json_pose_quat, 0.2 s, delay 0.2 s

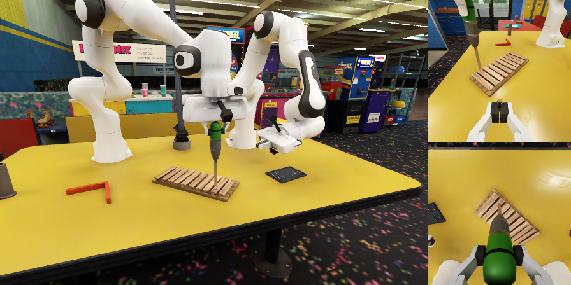R 539 27 234, -1 1 -100, 0 -100 -1, 36. L 457 238 139, -1 -96 -26, -100 0 0, 2. Camera 1155 -174 401, -91 29 -30, 30 95 1
{"right": {"position": [0.539, 0.027, 0.234], "rotation": [0.005, -1.000, -0.002, 0.004], "gripper": 0.036}, "left": {"position": [0.457, 0.238, 0.139], "rotation": [0.431, 0.561, -0.562, 0.427], "gripper": 0.002}}

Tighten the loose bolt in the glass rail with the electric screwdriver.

{"right": {"position": [0.539, 0.027, 0.235], "gripper": 0.000}, "left": {"position": [0.457, 0.209, 0.133], "rotation": [0.473, 0.528, -0.527, 0.469], "gripper": 0.000}}
